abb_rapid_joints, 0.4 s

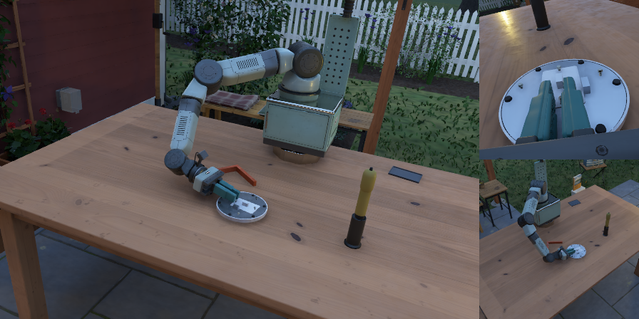R joints 54 96 43 71 21 67 44, 493 -73 39, 15 97 -19, 99 -15 0, 12. Camera 1514 310 696, -84 -31 -44, -38 92 8
MoveAbsJ [54.5,96.3,42.6,70.6,20.7,66.6,43.7], vmax, fine, tool0;
g_MoveTo 12.2;

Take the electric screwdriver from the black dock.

MoveAbsJ [56.7,90.2,43.3,76.7,21.8,65.2,44.7], vmax, fine, tool0;
g_MoveTo 52.2;
